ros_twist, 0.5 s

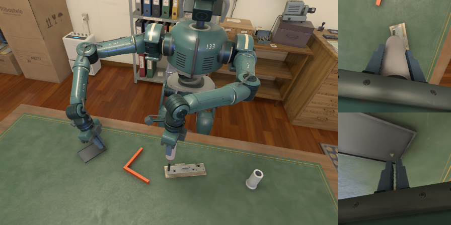R 472 -374 31, 2 35 -94, -100 3 -1, 6. L 548 -36 203, -2 -3 -100, -98 18 2, 37. Base. Camera 996 1 796, -73 -9 -68, -17 98 6

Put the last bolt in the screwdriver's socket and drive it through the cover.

right_twist: {linear: {x: 0.001, y: 0.000, z: -0.008}, angular: {x: -0.02, y: 0.01, z: -0.06}}
right_gripper: {position: 0.008}
left_twist: {linear: {x: 0.000, y: 0.000, z: 0.000}, angular: {x: 0.00, y: 0.00, z: 0.00}}
left_gripper: {position: 0.027}
cmd_vel: {linear: {x: 0.000, y: 0.000}, angular: {z: 0.000}}
